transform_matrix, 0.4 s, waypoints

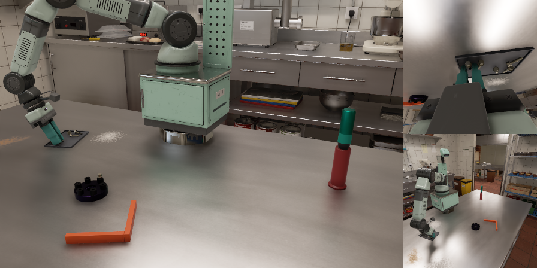R 270 -359 20, -16 40 -90, -92 -39 -1, 13. Camera 1084 568 480, -84 -40 -36, -42 91 0
matrix: 0.358 -0.919 -0.164 0.270 -0.830 -0.394 0.395 -0.359 -0.428 -0.005 -0.904 0.020; gripper: 0.013

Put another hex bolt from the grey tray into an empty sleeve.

gripper: 0.000
